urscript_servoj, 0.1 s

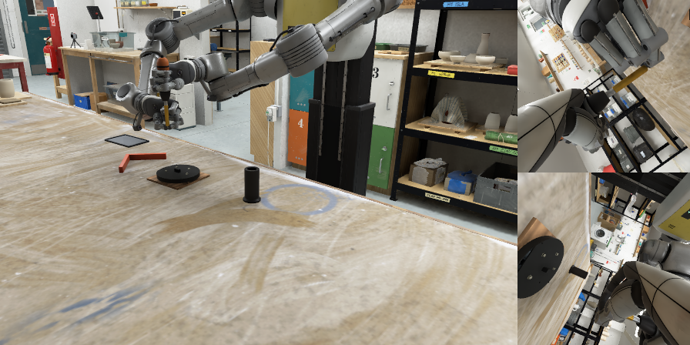R joints 52 54 -91 81 10 54 -35, 621 -116 158, 58 79 -21, -80 60 7, 0, tips 19 45 122, 20 56 123, 7 48 68, -11 47 60. L joints 70 14 -95 92 -16 -97 20, 670 -71 280, 79 61 -5, -61 79 5, 0, tips 23 -64 115, 22 -41 73, 6 -40 72, -10 -37 66. Torso joints 781. Base. Camera 1307 857 457, -69 -63 -35, -67 74 1
servoj([0.9026, 0.9453, -1.5883, 1.4125, 0.1696, 0.9382, -0.6100]) # right
rq_move(255) # right
set_thumb([0.019, 0.045, 0.122]) # right
set_index([0.020, 0.056, 0.123]) # right
set_middle([0.007, 0.048, 0.068]) # right
set_ring([-0.011, 0.047, 0.060]) # right
servoj([1.2195, 0.2374, -1.6633, 1.6060, -0.2764, -1.6850, 0.3548]) # left
rq_move(255) # left
set_thumb([0.023, -0.064, 0.115]) # left
set_index([0.022, -0.041, 0.073]) # left
set_middle([0.006, -0.040, 0.072]) # left
set_ring([-0.010, -0.037, 0.066]) # left
set_torso([0.781])
set_base([0.000, 0.000, 0.0000])

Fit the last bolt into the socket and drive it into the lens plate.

set_thumb([0.020, 0.051, 0.120]) # right
set_index([0.021, 0.051, 0.120]) # right
servoj([1.2229, 0.2388, -1.6539, 1.6126, -0.2697, -1.6855, 0.3506]) # left
set_thumb([0.024, -0.071, 0.111]) # left
set_index([0.022, -0.049, 0.061]) # left
set_middle([0.005, -0.050, 0.064]) # left
set_ring([-0.011, -0.045, 0.059]) # left
set_base([0.000, 0.000, 0.0001])
